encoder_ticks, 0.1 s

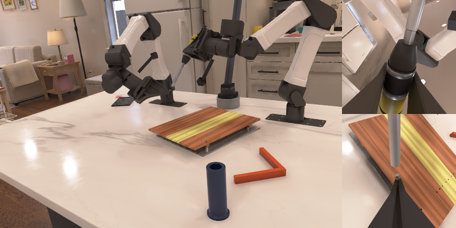R joints 11 17 104 71 36 37, 298 -99 140, -27 77 -58, 62 60 50, 2. L joints 49 -20 143 -43 34 -29, 198 -57 265, -26 -96 10, 79 -16 60, 32. Camera 1110 585 411, -73 -60 -32, -61 79 -10
2171,2241,3232,2856,2461,2469,2,2608,1824,3670,1561,2438,1723,32

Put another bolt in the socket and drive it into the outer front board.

2175,2226,3243,2856,2461,2475,0,2608,1824,3670,1561,2438,1723,26
